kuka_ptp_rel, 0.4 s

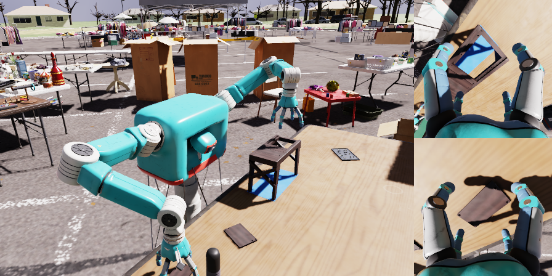R joints 61 99 -77 114 -87 65 23, 365 -478 33, -1 0 -100, -99 -11 1, 120, tips 0 -67 123, 67 0 123, 0 66 123, -67 0 123. L joints 124 83 -97 116 -60 89 143, 385 291 280, 0 0 -100, 2 100 0, 124, tips 0 69 123, 69 0 123, 0 -69 123, -69 0 123. Torso joints 349. Base. Camera 825 -938 722, -55 75 -38, 81 58 -2

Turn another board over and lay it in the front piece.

R: PTP_REL {A1 -1.68, A2 -1.63, A3 -0.67, A4 -0.70, A5 -1.88, A6 -1.92, A7 0.87}
R: GRIP(120.0)
